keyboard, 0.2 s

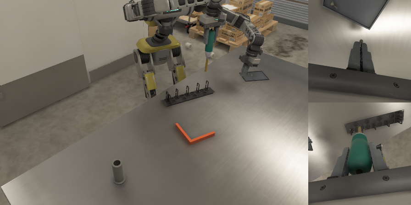R 259 500 1099, 1 100 0, -91 1 -41, 36. L 517 781 1255, -19 98 -10, 37 -2 -93, 2. Base. Camera 1590, 0 62 78, 100 0 0

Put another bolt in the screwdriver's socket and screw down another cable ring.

R> x10 L> a22 r7 s15 k7 e16 j3 x2
